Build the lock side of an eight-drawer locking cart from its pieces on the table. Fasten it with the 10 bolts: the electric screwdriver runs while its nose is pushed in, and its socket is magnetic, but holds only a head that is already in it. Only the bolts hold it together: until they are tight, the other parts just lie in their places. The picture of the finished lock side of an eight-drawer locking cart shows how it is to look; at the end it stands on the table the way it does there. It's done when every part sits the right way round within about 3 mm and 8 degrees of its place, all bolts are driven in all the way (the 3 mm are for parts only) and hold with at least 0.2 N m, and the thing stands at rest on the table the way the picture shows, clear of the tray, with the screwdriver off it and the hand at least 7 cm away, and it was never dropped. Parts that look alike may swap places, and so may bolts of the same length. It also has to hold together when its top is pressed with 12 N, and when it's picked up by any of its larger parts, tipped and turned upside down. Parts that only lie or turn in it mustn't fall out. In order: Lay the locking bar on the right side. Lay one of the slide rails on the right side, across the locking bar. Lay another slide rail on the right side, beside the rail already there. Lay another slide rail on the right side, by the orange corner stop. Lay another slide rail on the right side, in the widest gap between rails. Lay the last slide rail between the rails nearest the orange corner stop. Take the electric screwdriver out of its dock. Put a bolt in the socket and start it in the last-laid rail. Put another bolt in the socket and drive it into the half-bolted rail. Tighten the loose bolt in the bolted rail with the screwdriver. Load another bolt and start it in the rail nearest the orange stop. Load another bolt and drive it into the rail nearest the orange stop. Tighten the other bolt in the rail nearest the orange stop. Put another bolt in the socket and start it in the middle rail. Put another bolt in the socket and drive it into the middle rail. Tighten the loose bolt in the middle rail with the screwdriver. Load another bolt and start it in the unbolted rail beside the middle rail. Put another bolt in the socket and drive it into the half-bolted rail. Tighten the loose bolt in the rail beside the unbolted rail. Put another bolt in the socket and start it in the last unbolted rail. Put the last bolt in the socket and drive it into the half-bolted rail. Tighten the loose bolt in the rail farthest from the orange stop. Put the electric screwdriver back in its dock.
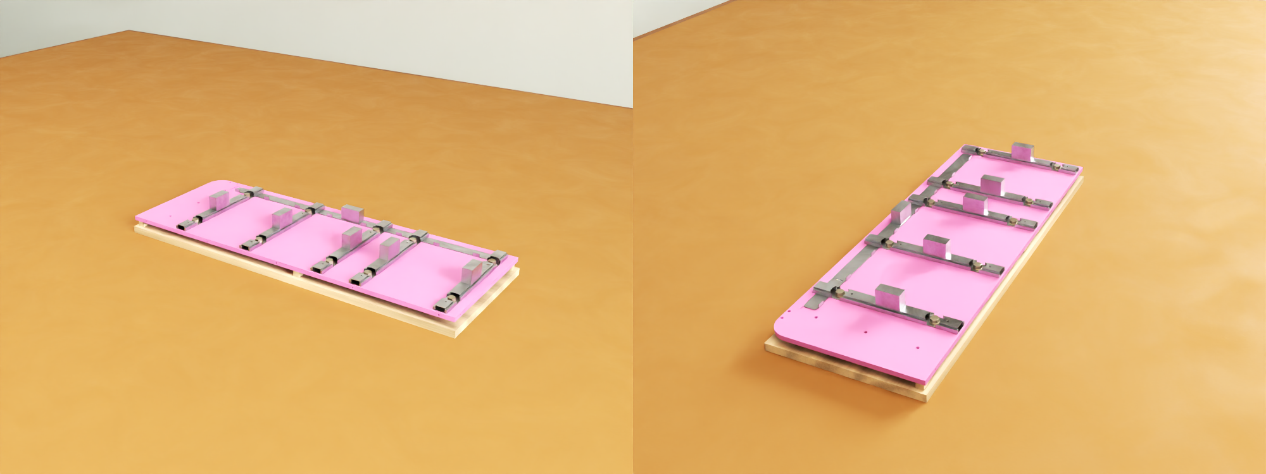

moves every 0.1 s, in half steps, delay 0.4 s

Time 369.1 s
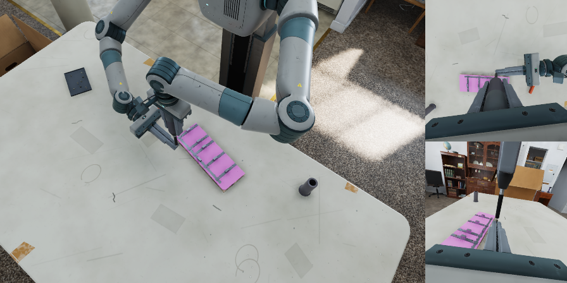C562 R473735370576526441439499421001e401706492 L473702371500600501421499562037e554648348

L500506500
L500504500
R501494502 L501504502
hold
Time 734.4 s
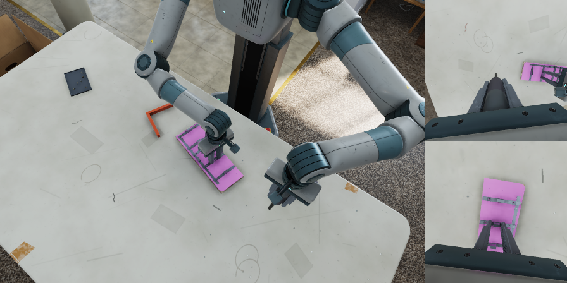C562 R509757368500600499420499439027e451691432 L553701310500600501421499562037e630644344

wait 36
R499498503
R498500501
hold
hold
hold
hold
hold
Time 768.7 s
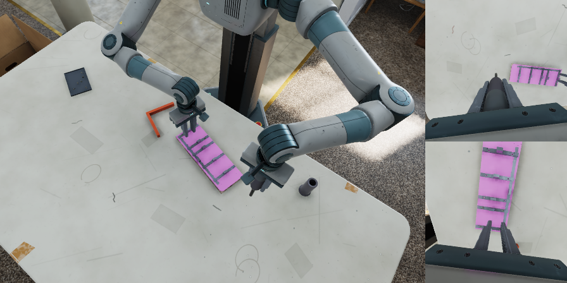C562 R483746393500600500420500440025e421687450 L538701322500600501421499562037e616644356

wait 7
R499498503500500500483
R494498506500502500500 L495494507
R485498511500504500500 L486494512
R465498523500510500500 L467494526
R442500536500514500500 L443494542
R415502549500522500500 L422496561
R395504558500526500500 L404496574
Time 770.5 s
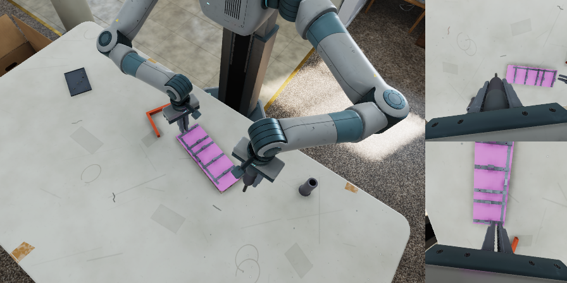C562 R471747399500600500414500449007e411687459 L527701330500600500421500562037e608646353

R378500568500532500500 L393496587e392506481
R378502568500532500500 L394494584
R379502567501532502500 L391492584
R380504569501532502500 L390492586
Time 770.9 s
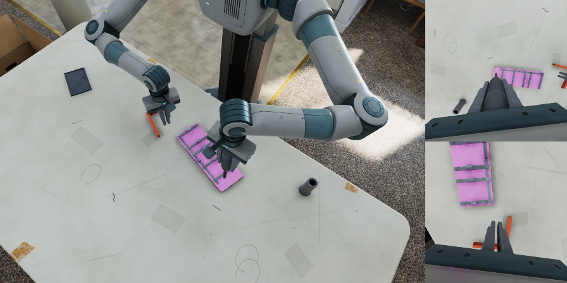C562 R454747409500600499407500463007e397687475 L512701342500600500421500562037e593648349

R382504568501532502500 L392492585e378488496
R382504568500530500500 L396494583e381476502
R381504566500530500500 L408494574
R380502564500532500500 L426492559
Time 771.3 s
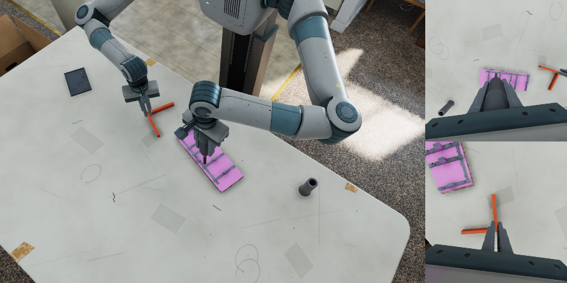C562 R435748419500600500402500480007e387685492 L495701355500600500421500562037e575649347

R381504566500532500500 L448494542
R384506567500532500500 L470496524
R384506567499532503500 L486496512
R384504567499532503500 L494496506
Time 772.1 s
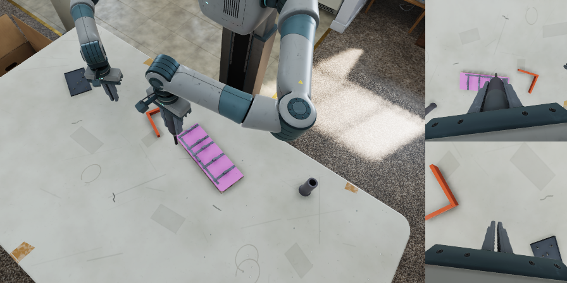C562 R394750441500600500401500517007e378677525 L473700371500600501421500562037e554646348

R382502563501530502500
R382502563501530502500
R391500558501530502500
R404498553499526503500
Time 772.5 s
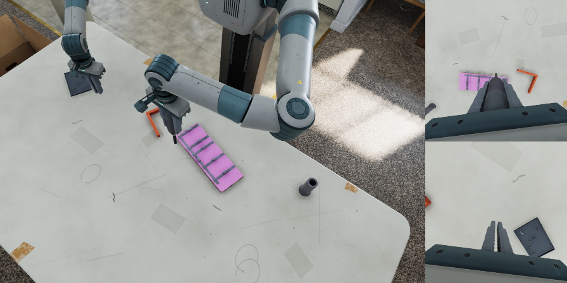C562 R377751451500600500405500532007e376673537 L472700371500600501421499562037e553646348

R427506542499520503500
R451518531499514503500
R472524516
R488522507
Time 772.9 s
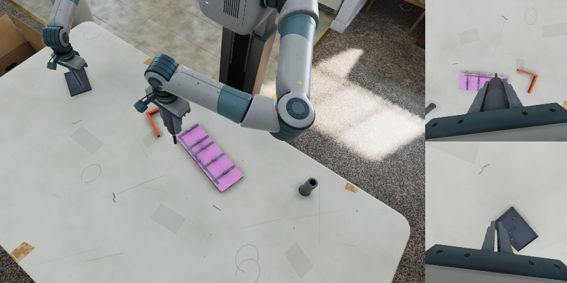C562 R358751460500600500412500547007e376670543 L472700371500600501421499562037e553646348

R497514502
R501506502500500500500
R503500501
hold
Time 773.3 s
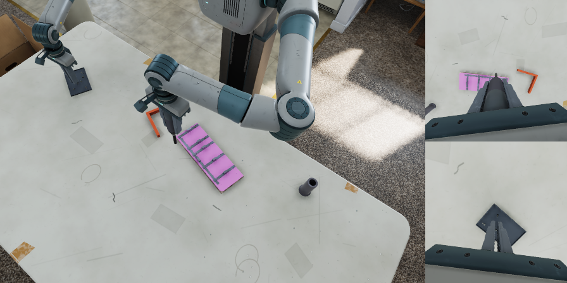C562 R350754465499600500416500554007e376670545 L472700371500600501421499562037e553646348

hold
hold
hold
hold
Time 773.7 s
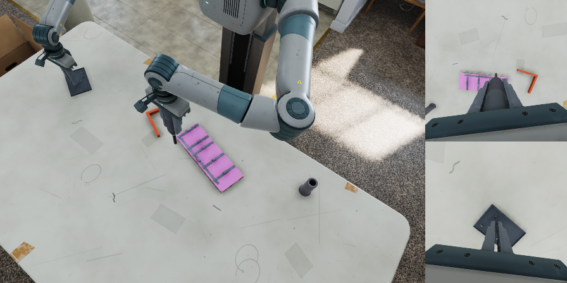C562 R349756465500600500416500554007e377670544 L472700371500600501421499562037e553646348

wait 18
R502500499
R502504496
R503512494
R501518490500502500500
R499520491
R499520494
R501516497
R502510499
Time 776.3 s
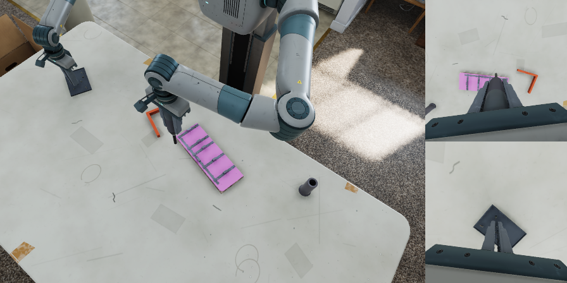C562 R349758464500600500416500554007e377671543 L472700371500600501421499562037e553646348

R503504501
R503502501
R503502501
R503502501
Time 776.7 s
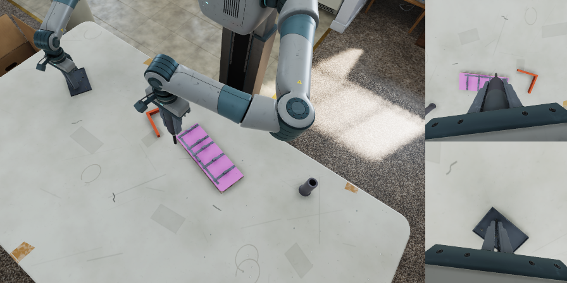C562 R349761463500600500416500555007e377673542 L472700371500600501421499562037e553646348

hold
R503500501
hold
hold
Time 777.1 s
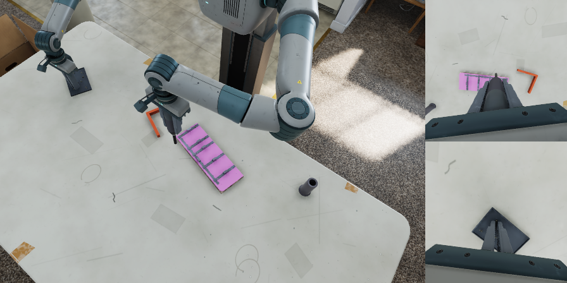C562 R349762463500600500416500555007e377673541 L472700371500600501421499562037e553646348

hold
hold
hold
hold
hold
R503498501498500501493
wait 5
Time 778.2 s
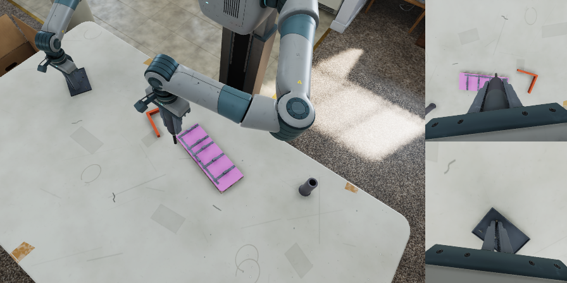C562 R349762463500600500416500555001e377673542 L472700371500600501421499562037e553646348

hold
hold
hold
hold
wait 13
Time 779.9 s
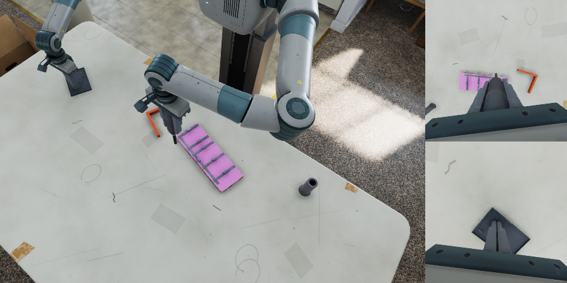C562 R349762463499600499416500555001e377673542 L472700371500600501421499562037e553646348

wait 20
R503492501
R503476501
R504454500
R509426495499498498500
R520416486498494497500
R538428474494486490500
R562452455489478485500
R586474437481468479500
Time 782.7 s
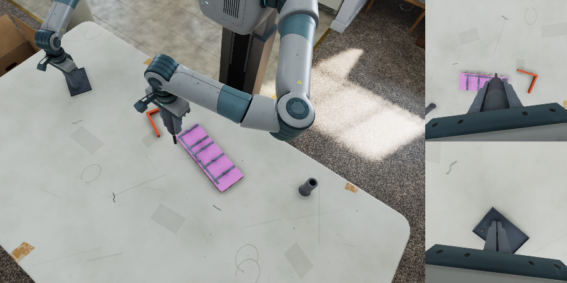C562 R349758463499600499416500555001e377671543 L472700371500600501421500562037e553646348

R606484423475462477500
R614488418472458475500
R619488413468458477500
R620486415465458476500
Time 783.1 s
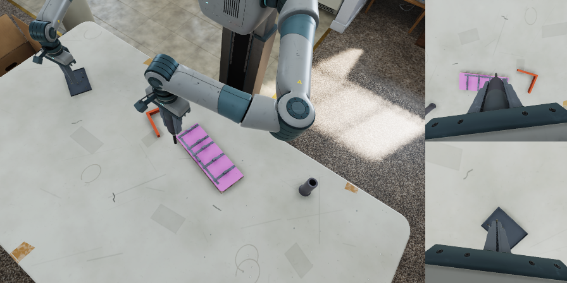C562 R357748457506600495411508545001e376669542 L472700371500600501421500562037e553646348

R621484414464460477500
R625484412463460480500
R625482409461460481500e510538462
R626480411459462482500
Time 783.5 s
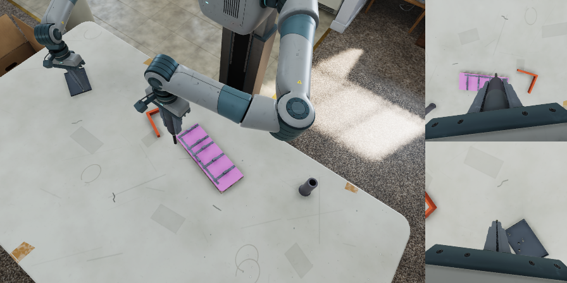C562 R373746445520597484406523524001e377673539 L472700371500600501421499562037e553646348

R623478413458462483500
R620476412456464484500
R617478414455466487500
R617480414455468487500
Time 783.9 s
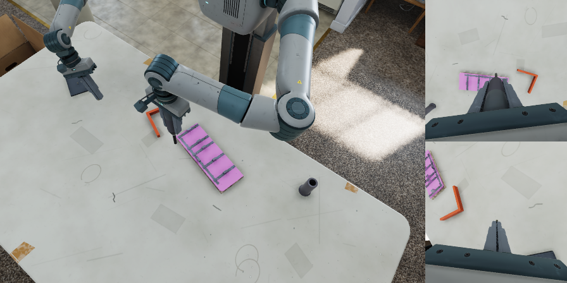C562 R392744431536589471407536497001e379679534 L472700371500600501421500562037e553646348

R617480414454468488500
R617480414452470489500
R617480414450472490500
R617478414448474491500
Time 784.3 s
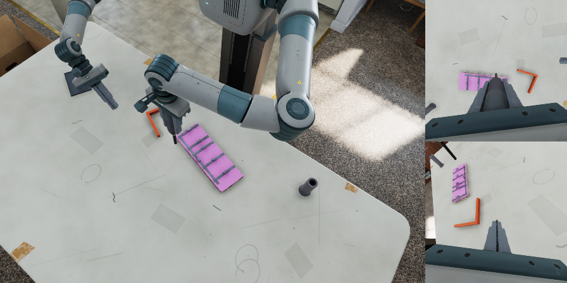C562 R411741417550577460414540469001e382687528 L472700371500600501421499562037e553646348

R617476414447476492500
R615476415445478493500
R612476417446480494500
R610478418446484494500
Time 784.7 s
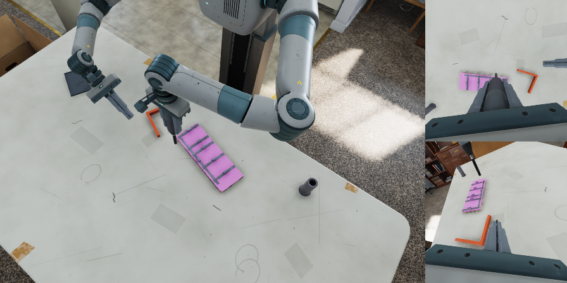C562 R430738403562562452423534445001e388697520 L472700371500600501421499562037e553646348

R607480422449486495500
R600486429456490495500
R589494437466492497500
R575502445478496499500
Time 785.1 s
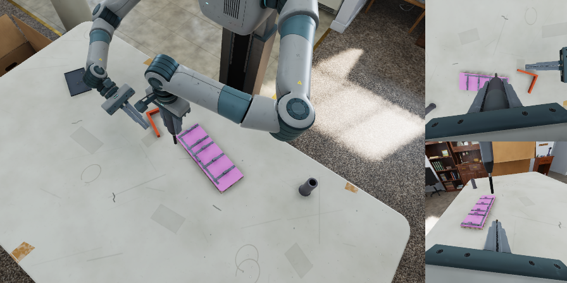C562 R450734387572541444434515427001e399709510 L472700371500600501421499562037e553646348

R564510454488498500500
R549510465
R537506476
R522502485
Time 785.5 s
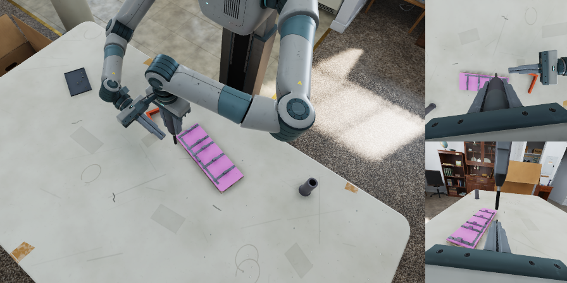C562 R463733378576528441438502422001e410717502 L472700371500600501421499562037e553646348

R512500493
hold
R505498501
hold
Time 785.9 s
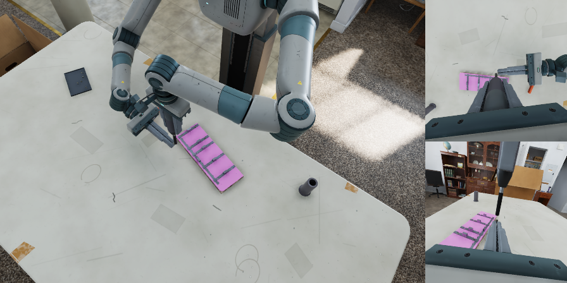C562 R471735372576526440439499421001e415719497 L472700371500600501421499562037e553646348

hold
hold
hold
hold
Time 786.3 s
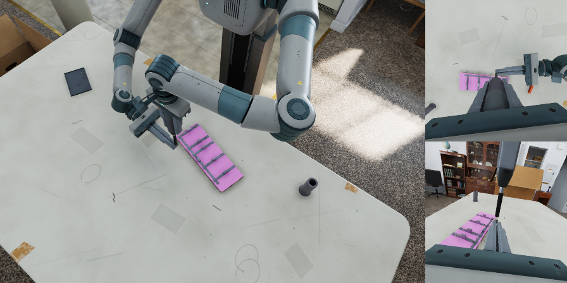C562 R472735371576526440438499421001e415719496 L472700371500600501421499562037e553646348

R501498502
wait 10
L501498502
L501502502
L503504501
L503504501
R501496502 L503504501
L503504501
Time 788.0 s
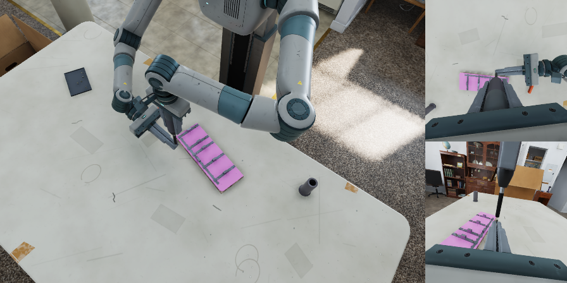C562 R472735371576526440438499421001e415719496 L472701371500600501421499562037e553646348

L503504501
L503504501
L503504501
L503504501
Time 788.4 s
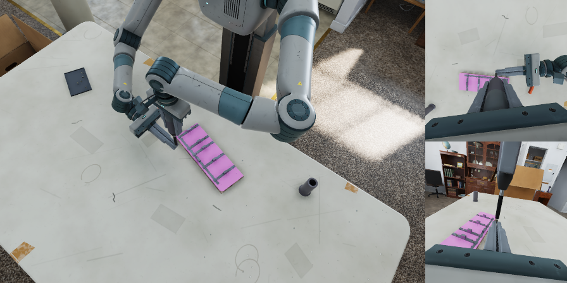C562 R472735371576526440438499421001e415719496 L473702371500600501421499562037e554647348

L503506501
L501504502
L501502502
hold
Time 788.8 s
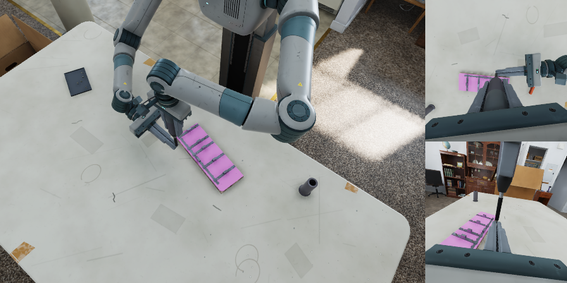C562 R472735371576527440438499421001e415719496 L473704371500600501421499562037e554648348

hold
hold
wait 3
R502494503496500498500
R502494503495500496500
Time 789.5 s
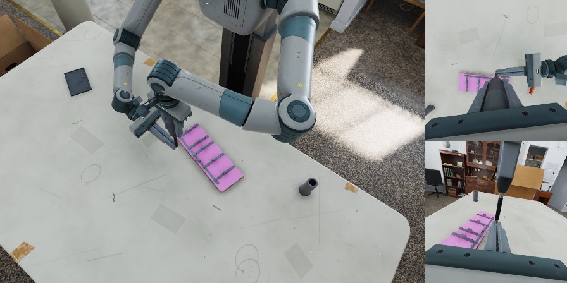C562 R472735371576527440438499421001e415719496 L473704370500600501421499562037e554648348

R502494503493500492500 L502504503
R503494501490500487500 L501506502
R504494500486500483500 L503508501
R504492500483500478500 L501508502
R503492501480500477500 L501508502
R503492501482500476500 L502508503499500498500
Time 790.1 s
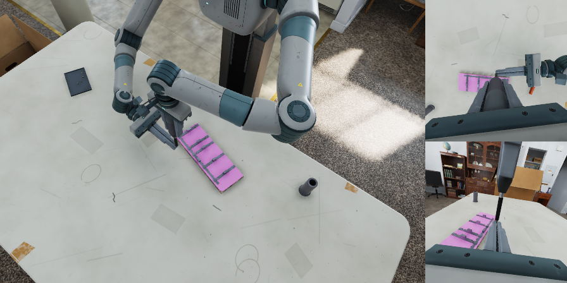C562 R472735371576523440438499421001e417720496 L473704371500600501421499562037e554648348

R501494502485502481500
R502492503490500487500
hold
L502500503
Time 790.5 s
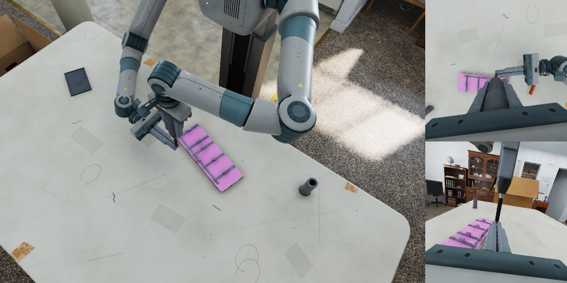C562 R473735370579507439438499421001e424725497 L473705370499600501421499562037e555649348

L502498503
R501494502 L502496503
L502496503
L502496503
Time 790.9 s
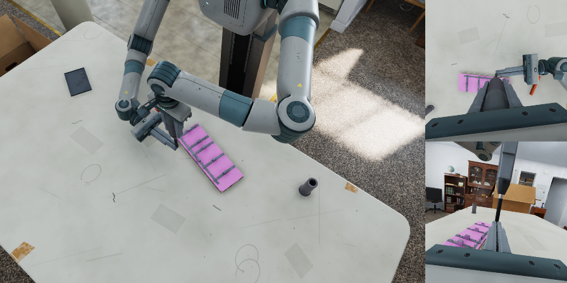C562 R473735370579503438438499421001e427727497 L473705370500600501421500561037e554649348

hold
hold
hold
hold
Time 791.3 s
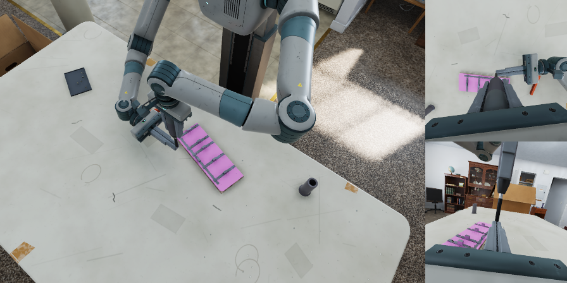C562 R473735370579503438438499421001e427727497 L473704370500600500421500562037e554648348

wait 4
R501496502499500498514
hold
hold
L499496503
hold
hold
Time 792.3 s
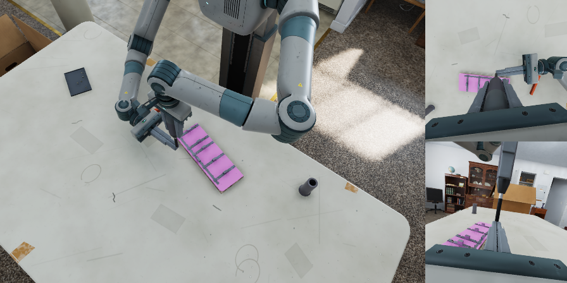C562 R473734370579502438438499421014e427727496 L473705371500600500421500562037e554648348

hold
hold
hold
hold
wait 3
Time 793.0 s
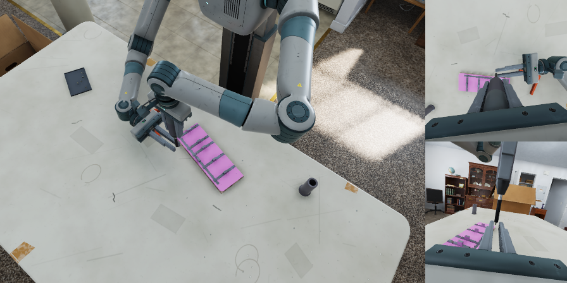C562 R473735370579502438438499421014e428727496 L473705371500600501421500562037e554648348

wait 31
Re482488497
Re457474497
Re437458495
Re430450490
Re430448487
Re435446484
Re441446481
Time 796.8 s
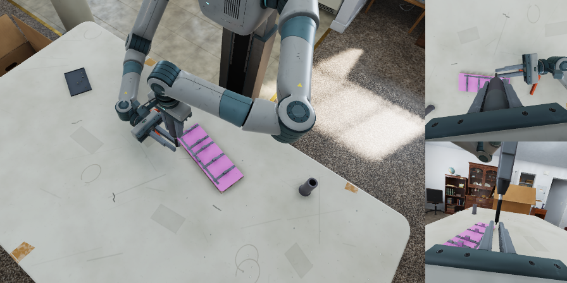C562 R473734370579502439439499421014e422724496 L473705371500600501421500562037e554648348

Re448446477
Re452446477
Re457446474
Re461446472
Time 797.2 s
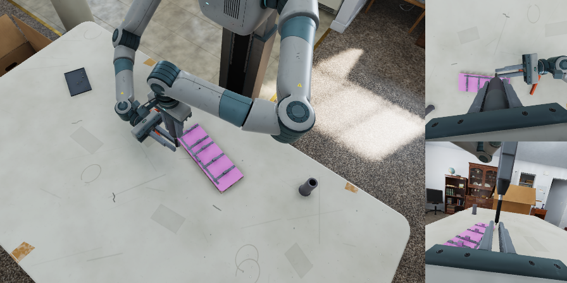C562 R473734370579501439439499421014e412716495 L473705371500600501421500562037e554648348

Re464446470
Re468446468
Re469446467
Re473446465
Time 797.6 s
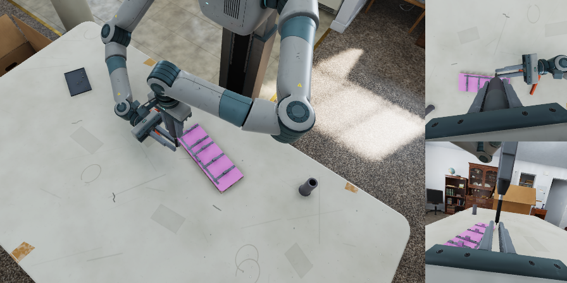C562 R473734370579501439439500421014e404707491 L473705371500600501421500562037e554648348

Re476446463
Re481446463
R502498503e484446461
Re487444457
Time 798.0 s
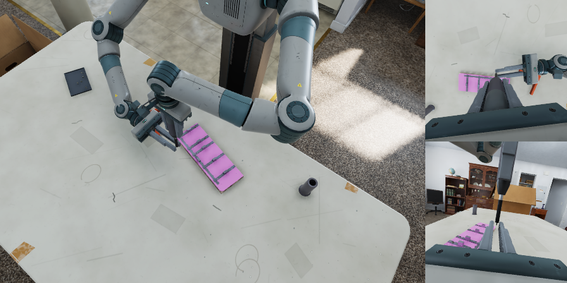C562 R473735370579501439439500421014e399699487 L473705371500600501421500562037e554649348

Re490444455
Re493442451
Re498442448
Re500446452
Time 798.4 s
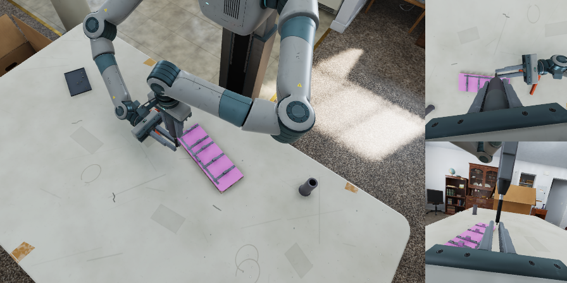C562 R474735371579501439439500421014e396691481 L473705371500600501421500562037e554648348

hold
R499498503
R501498502 L501494502498500501500
hold
